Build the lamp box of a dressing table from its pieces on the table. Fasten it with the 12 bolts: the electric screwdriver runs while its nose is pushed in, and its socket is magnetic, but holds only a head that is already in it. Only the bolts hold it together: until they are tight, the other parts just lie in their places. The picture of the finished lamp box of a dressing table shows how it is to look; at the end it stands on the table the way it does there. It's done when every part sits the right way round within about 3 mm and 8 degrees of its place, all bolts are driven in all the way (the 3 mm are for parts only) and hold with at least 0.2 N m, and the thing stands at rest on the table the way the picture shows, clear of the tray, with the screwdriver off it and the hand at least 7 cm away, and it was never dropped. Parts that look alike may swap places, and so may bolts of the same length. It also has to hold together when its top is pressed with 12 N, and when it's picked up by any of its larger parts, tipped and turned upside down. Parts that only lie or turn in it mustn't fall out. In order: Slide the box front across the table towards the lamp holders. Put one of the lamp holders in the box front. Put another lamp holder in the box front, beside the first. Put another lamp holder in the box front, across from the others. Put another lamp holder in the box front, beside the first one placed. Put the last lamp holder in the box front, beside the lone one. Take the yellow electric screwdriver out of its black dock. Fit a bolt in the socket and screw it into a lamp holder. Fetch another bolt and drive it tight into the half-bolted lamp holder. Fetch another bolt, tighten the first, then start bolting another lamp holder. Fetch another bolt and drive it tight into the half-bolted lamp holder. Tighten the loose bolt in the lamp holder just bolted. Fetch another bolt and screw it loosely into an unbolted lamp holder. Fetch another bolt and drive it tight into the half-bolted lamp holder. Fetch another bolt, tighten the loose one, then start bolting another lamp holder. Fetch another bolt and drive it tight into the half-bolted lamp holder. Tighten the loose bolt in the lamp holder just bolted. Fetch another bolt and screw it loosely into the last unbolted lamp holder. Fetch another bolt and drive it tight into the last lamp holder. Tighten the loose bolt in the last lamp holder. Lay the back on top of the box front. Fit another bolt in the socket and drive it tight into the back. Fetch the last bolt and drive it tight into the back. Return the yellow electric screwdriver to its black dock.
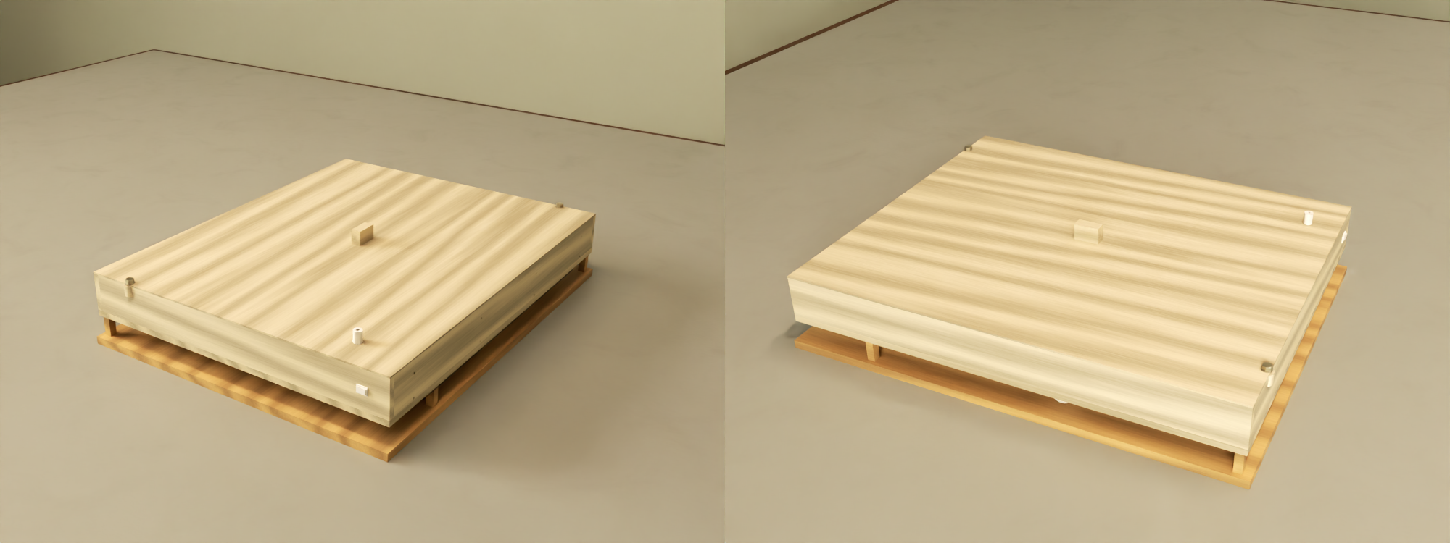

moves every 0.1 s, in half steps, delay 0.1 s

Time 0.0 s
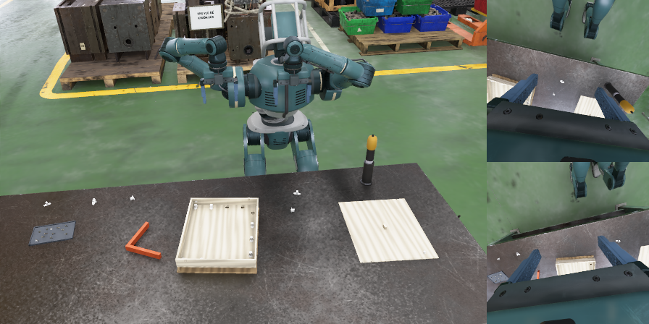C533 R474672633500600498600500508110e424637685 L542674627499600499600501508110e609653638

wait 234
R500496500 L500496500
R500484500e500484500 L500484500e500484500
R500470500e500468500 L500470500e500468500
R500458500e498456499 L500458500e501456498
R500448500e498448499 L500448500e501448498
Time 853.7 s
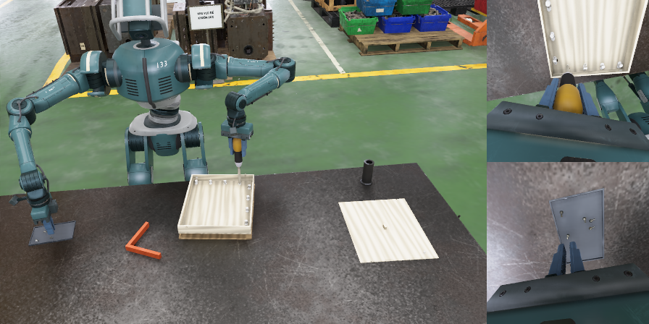C533 R326745534503600501477500597010e299659597 L491712598500600499406500535036e538653657

L498500499
hold
L499498497
L501498498
hold
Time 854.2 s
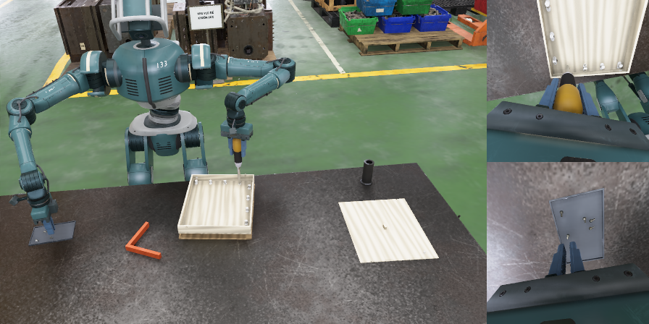C533 R326745534503600501477500597010e299659597 L491712598500600499406500535036e538653657

L503500499
L502500501
L501500503
hold
L500498500
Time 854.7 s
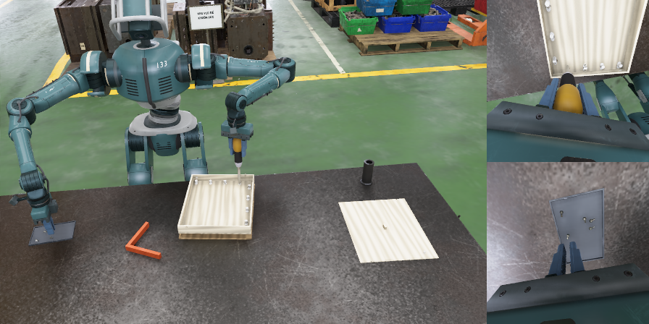C533 R326745534503600501477500597010e299659597 L491712598500600499406500535036e538653657

hold
hold
hold
hold
hold
hold
hold
hold
hold
hold
hold
hold
hold
hold
hold
hold
L500500500
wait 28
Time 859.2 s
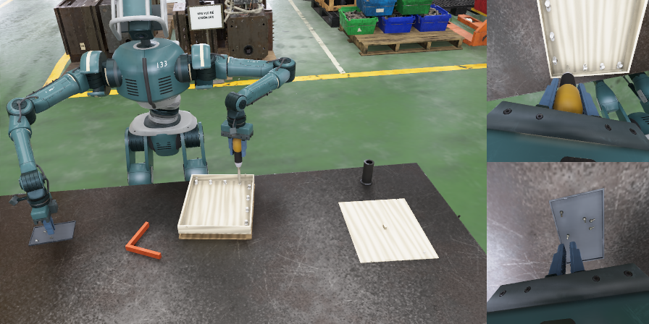C533 R326745534503600501477500597010e299659597 L491712598500600499406500535036e538653657

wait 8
R500504500
R502514501500498500500 L499502502
R503526499500496500500 L499504502
R503534499500496500500 L500508500
R504534502 L500510500
R502522501500498500500 L500510500
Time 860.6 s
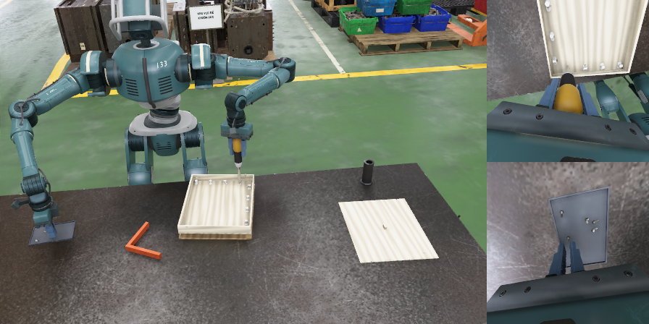C533 R326750534503600501475499597010e301662596 L491712598500600499406500535036e538653657

R500512500 L500510500
hold
hold
R499510502502500501491
hold
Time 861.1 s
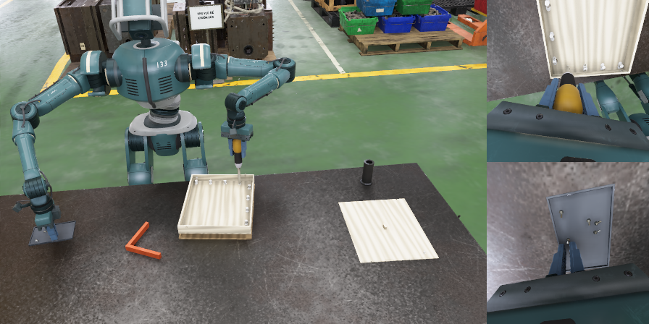C533 R326752534503600501474500597009e302663596 L491713598500600499406500535036e538653657

hold
hold
hold
L499504502
L499502502
